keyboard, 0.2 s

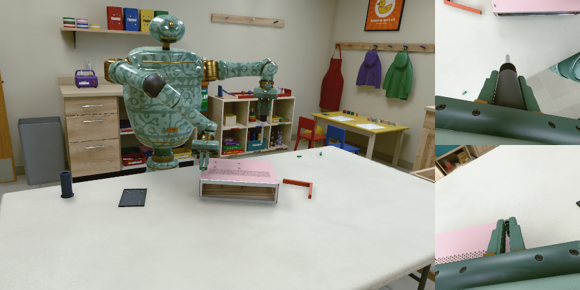R -37 465 1202, -3 53 -85, -100 0 4, 8. L 236 305 1527, 0 100 -1, -96 0 29, 33. Base. Camera 600, 1 30 95, 100 -4 0

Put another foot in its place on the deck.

R> a1 f6 s1 x3 L> x33
